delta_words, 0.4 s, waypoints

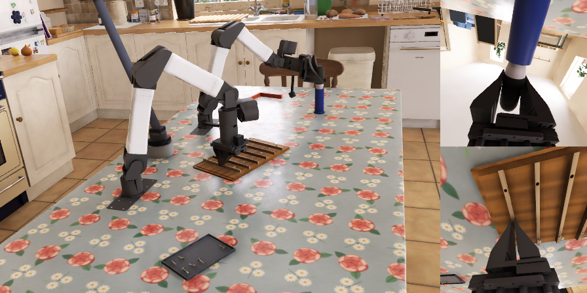R -42 603 1329, 0 100 0, 67 0 74, 5. L 394 488 1839, 84 17 -51, 51 0 86, 36. Camera 1389, -3 38 92, 100 7 0

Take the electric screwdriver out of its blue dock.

R left 1 down 4 close 3 L right 0 tipaway 0 close 3
